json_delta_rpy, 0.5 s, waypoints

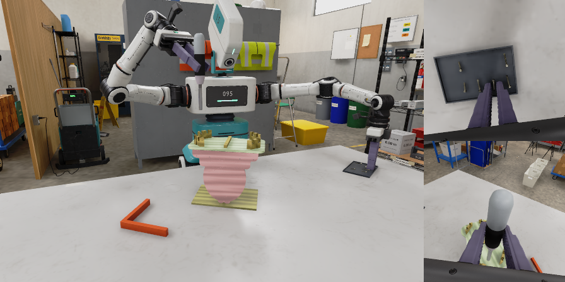R 518 -220 407, 71 42 -56, 50 -86 -1, 32. L 536 485 15, 0 0 -100, -52 85 0, 11. Base. Camera 1328 -427 409, -92 27 -27, 29 96 0

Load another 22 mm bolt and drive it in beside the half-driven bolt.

{"right": {"position": {"x": -0.4, "y": 0.0, "z": 0.9}, "rotation": {"roll": 0.1, "pitch": -0.1, "yaw": -0.1}, "grip": 0.00}, "left": {"position": {"x": -0.4, "y": -0.2, "z": -0.9}, "rotation": {"roll": 0.0, "pitch": 0.0, "yaw": -0.1}, "grip": 0.00}}
